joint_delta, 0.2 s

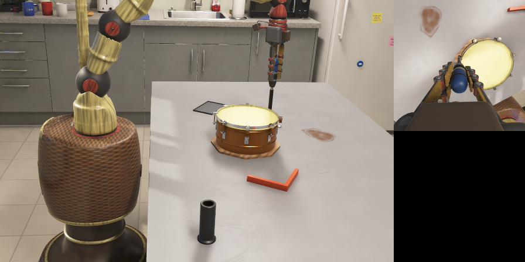R joints 3 23 13 66 0 78 31, 698 -41 257, 1 0 -100, -57 -82 0, 30. Torso joints 41. Base. Camera 264 -1623 694, 9 92 -39, 100 -8 3

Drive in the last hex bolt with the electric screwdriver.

R500501502501499499504470
